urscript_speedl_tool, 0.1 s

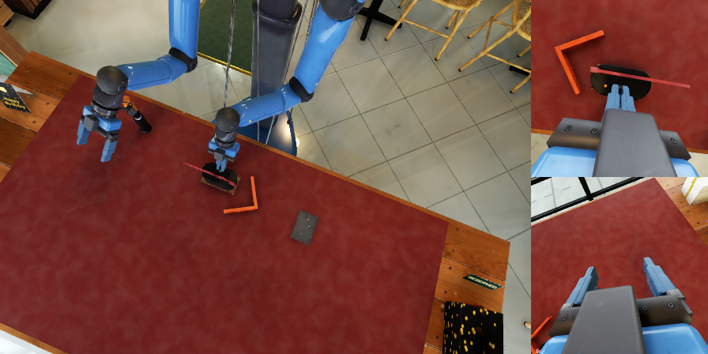R -454 861 355, -41 67 -61, -83 0 56, 84. L -86 1028 369, -13 93 -35, -93 0 36, 6. Base. Camera 1154, 7 95 31, 100 -7 0

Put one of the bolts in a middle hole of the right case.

speedl(in_tool([0.000, 0.000, 0.000, 0.00, 0.00, 0.00]), a=5) # right
rq_move(27) # right
speedl(in_tool([-0.001, -0.001, 0.017, 0.00, 0.00, 0.00]), a=5) # left
rq_move(255) # left
set_base([0.000, 0.000, 0.00])
